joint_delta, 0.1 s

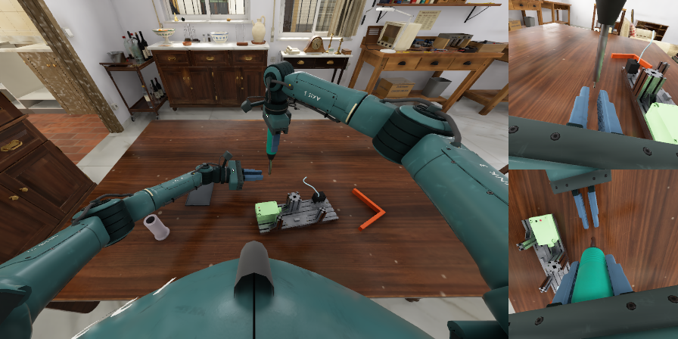R joints 88 11 -81 58 -96 96 -55, 575 -61 231, -1 0 -100, 98 21 -1, 36. L joints 51 20 -73 53 -29 45 -110, 568 -20 86, 18 -96 -21, -98 -17 -8, 14. Torso joints 407. Base. Head 0 45. Camera 111 0 577, 71 0 -71, 0 -100 0

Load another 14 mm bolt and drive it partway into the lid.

R501522505571507512568464 L584499436460440604475500 T501
